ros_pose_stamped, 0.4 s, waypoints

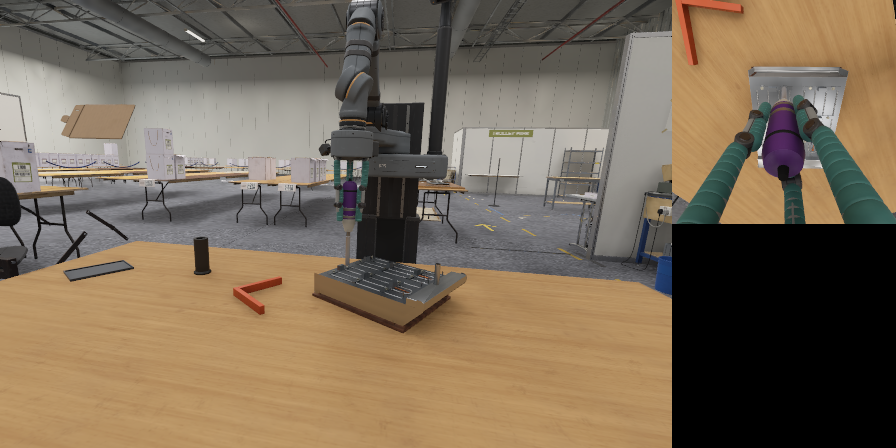R 520 -84 959, 1 -1 -100, -98 -21 -1, 36. Base. Camera 1294 29 1086, -97 -18 -19, -19 98 2
pose: {position: {x: 0.5202, y: -0.0838, z: 0.9588}, orientation: {x: -0.776, y: 0.630, z: -0.007, w: 0.003}}
gripper: {position: 0.0364}
base: {forward: 0.0000, left: 0.0000, turn_left: 0.000}

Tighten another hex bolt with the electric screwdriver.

pose: {position: {x: 0.5204, y: -0.0837, z: 0.9546}, orientation: {x: -0.776, y: 0.630, z: -0.006, w: 0.002}}
gripper: {position: 0.0004}
